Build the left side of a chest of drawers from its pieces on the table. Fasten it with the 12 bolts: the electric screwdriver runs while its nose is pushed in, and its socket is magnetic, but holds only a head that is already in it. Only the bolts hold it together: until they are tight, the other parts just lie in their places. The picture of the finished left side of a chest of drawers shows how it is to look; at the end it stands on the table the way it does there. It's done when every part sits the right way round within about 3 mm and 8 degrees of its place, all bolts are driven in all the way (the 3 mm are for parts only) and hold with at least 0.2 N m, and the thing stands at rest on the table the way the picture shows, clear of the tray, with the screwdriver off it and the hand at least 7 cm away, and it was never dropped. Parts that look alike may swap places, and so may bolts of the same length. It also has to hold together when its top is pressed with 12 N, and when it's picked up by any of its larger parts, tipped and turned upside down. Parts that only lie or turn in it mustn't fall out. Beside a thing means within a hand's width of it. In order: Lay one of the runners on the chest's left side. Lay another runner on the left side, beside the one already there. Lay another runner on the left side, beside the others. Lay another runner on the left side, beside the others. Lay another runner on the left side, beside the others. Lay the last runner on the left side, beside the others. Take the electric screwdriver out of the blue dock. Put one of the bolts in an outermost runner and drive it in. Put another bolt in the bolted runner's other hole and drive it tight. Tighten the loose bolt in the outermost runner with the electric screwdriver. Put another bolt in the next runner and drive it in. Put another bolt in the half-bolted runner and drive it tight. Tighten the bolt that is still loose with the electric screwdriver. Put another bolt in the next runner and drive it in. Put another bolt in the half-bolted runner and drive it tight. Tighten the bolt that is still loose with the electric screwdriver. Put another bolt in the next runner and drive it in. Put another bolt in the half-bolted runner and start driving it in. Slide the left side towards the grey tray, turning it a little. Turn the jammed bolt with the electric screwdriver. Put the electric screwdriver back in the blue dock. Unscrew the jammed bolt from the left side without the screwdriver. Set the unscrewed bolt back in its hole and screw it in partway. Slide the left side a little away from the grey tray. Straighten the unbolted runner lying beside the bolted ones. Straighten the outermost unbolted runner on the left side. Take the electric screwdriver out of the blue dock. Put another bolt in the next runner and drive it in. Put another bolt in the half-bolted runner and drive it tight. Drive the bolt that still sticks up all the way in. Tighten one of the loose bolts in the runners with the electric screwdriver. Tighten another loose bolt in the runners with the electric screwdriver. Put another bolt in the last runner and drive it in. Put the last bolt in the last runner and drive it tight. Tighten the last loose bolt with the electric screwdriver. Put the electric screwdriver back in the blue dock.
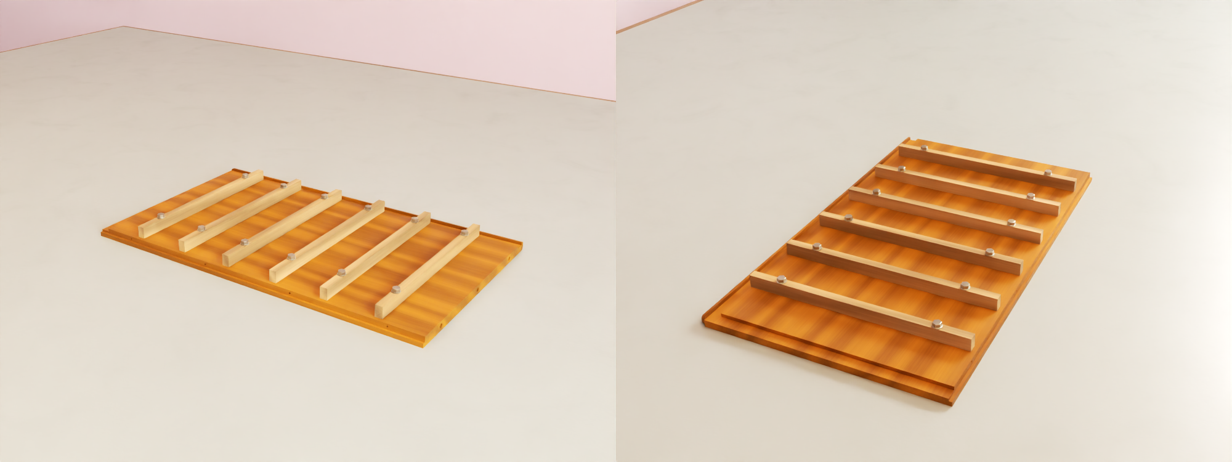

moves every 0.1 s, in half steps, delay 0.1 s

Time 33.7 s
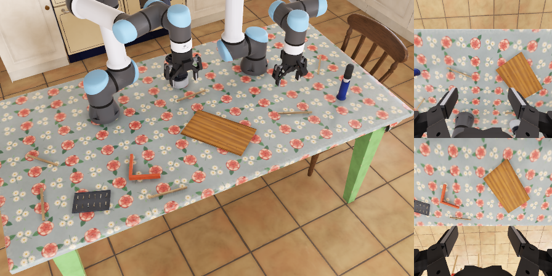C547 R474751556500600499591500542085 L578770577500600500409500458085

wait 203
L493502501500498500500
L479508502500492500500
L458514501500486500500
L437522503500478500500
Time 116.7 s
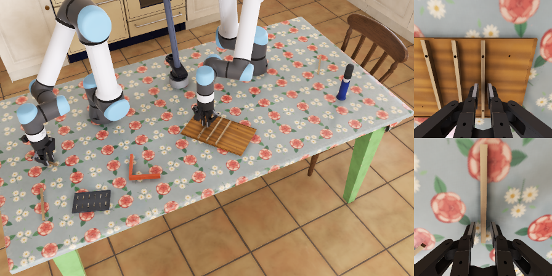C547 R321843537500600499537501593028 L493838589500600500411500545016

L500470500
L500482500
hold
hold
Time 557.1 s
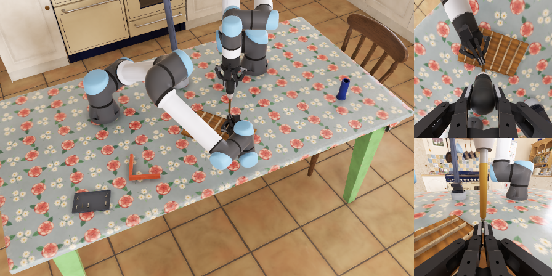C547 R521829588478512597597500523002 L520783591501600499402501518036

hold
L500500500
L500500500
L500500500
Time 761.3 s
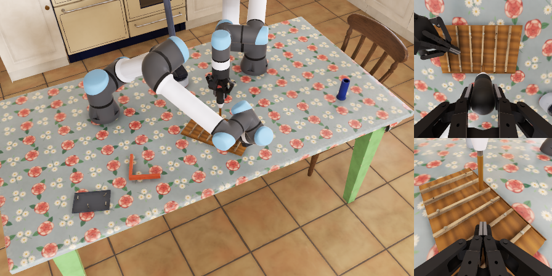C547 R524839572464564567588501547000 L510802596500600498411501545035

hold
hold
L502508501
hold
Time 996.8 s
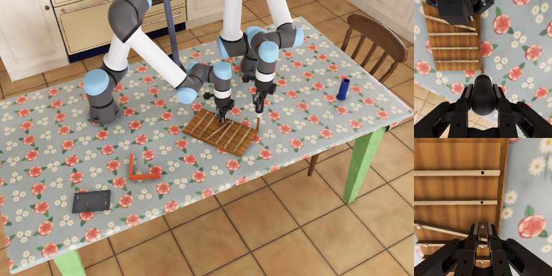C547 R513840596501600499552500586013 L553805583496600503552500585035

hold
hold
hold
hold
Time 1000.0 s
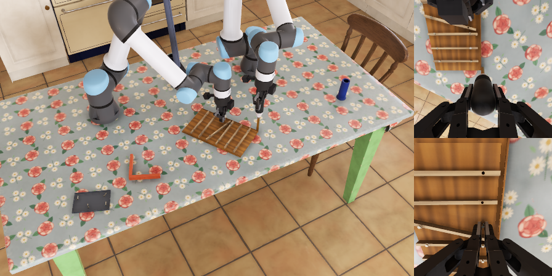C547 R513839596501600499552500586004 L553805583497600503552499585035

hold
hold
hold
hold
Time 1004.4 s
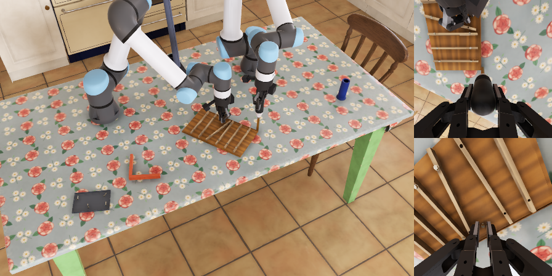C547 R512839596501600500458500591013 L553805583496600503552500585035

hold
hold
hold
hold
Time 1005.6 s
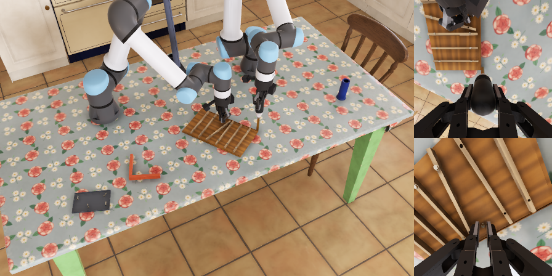C547 R512839596501600500458500591013 L553805583496600503552500585035

hold
hold
hold
hold
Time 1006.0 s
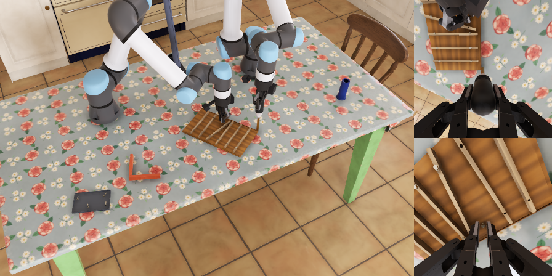C547 R512839596501600500458500591013 L553805583496600503552500585035

hold
hold
hold
hold
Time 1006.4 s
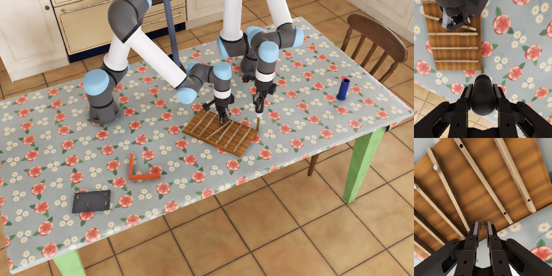C547 R512839596501600500458500591013 L553805583496600503552500585035

hold
hold
hold
hold
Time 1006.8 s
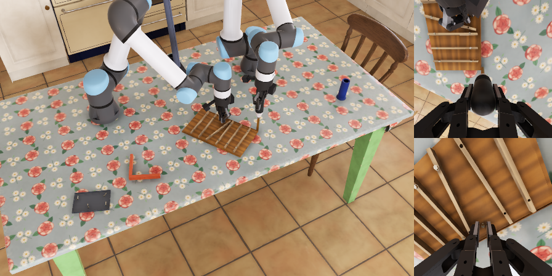C547 R512839596501600500458500591013 L553805583496600503552500585035

hold
hold
hold
hold
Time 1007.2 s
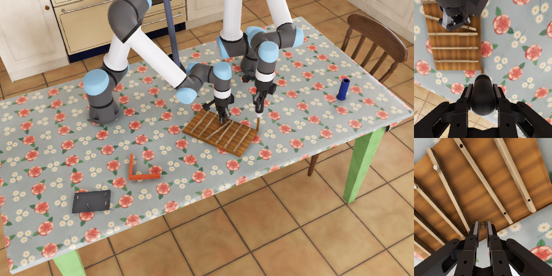C547 R512839596501600500458500591013 L553805583496600503552500585035

hold
hold
hold
hold
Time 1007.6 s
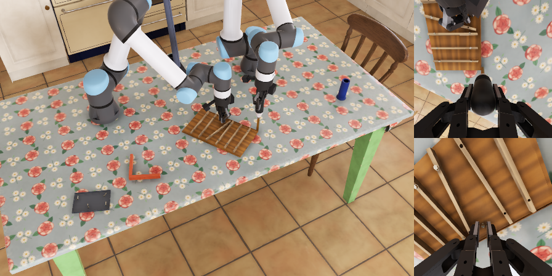C547 R512839596501600500458500591013 L553805583496600503552500585035

hold
hold
hold
hold
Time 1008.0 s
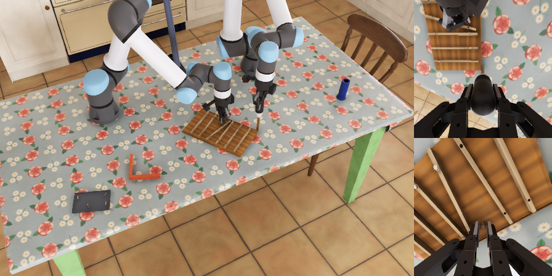C547 R512839596501600500458500591013 L553805583496600503552500585035

hold
hold
hold
hold
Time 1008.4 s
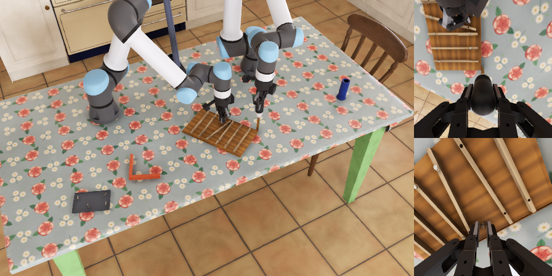C547 R512839596501600500458500591013 L553805583496600503552500585035

hold
hold
hold
hold
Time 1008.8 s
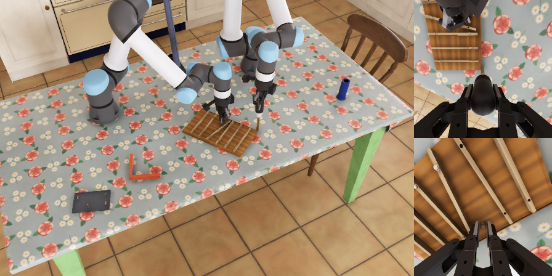C547 R512839596501600500458500591013 L553805583496600503552500585035

hold
hold
hold
hold
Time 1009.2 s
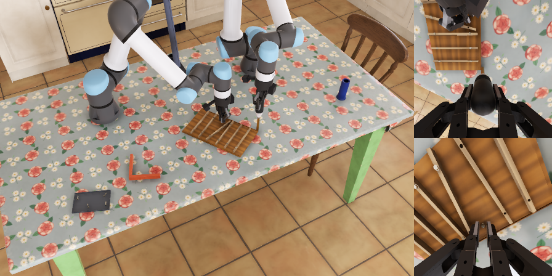C547 R512839596501600500458500591013 L553805583496600503552500585035

hold
hold
hold
hold
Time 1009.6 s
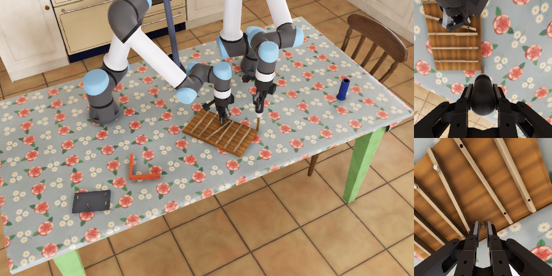C547 R512839596501600500458500591013 L553805583496600503552500585035

hold
hold
R500500500500500500487
hold
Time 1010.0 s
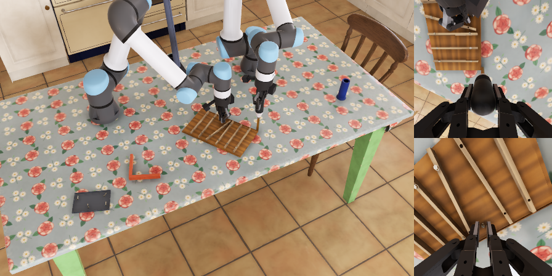C547 R512839596501600500458500591012 L553805583496600503552500585035

hold
hold
hold
hold
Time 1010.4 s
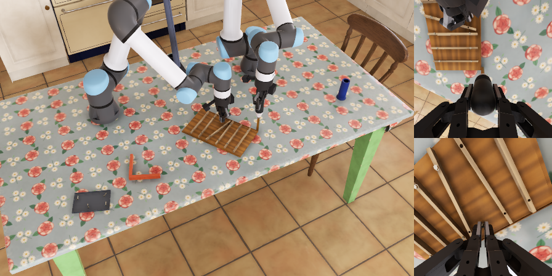C547 R512839596501600500458500591005 L553805583496600503552500585035

hold
hold
hold
hold
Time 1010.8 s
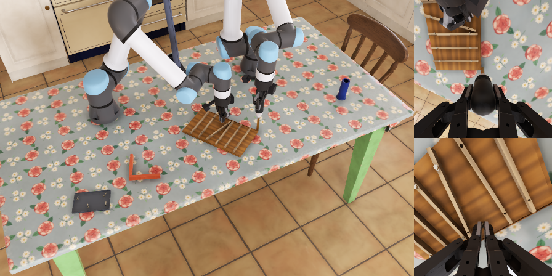C547 R512839596501600500458500591005 L553805583496600503552500585035

hold
hold
hold
R500500500500498500500
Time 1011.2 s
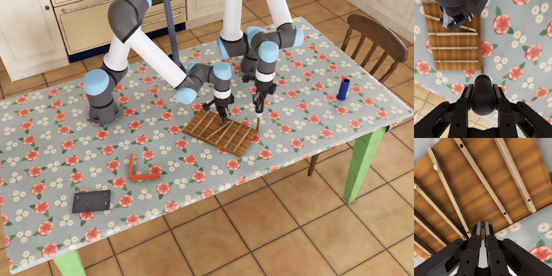C547 R512839596501600500458500591005 L553805583496600503552500585035

R498500499500472500500
R498500499500438500500
R500500500500412500500
R500500500500398500500
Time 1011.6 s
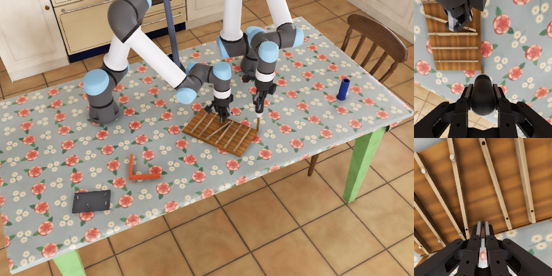C547 R512839596501600501432500573005 L553805583496600503552500585035

R500500500498392499500
R500500500498390499500
R500500500499390502500
R500500500500394500500
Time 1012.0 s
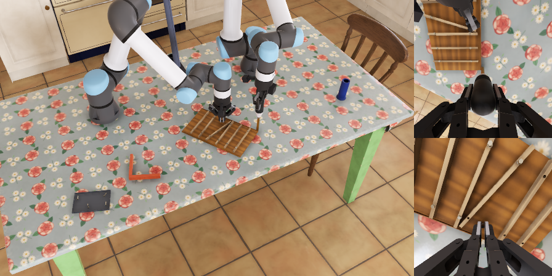C547 R512839596501600500400501499004 L553805583496600503552500585035

R500500500500428500500
R498500499500472500500
hold
hold
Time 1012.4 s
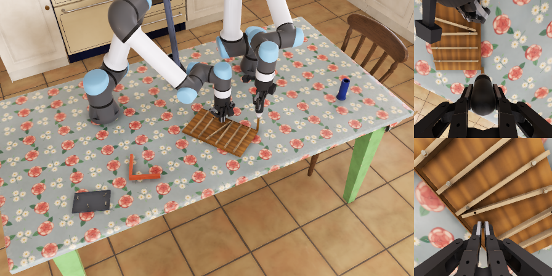C547 R512839596500600500409500458005 L553805583496600503552500585035

R500500500
hold
hold
hold
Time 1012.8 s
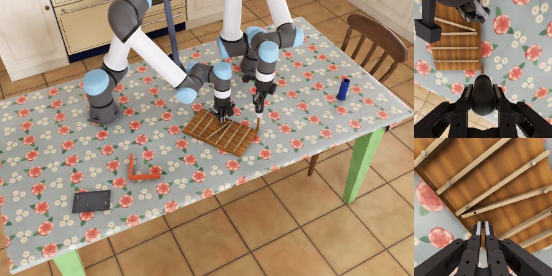C547 R512839596500600500409500458005 L553805583496600503552500585035

hold
hold
hold
hold
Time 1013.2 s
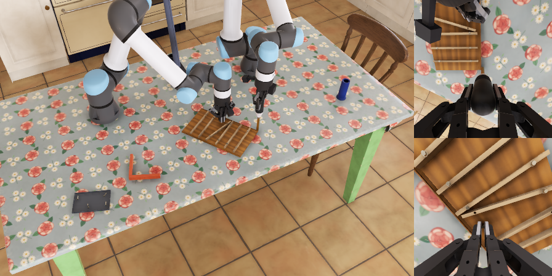C547 R512839596500600500409500458005 L553805583497600503552500585035

hold
hold
hold
hold
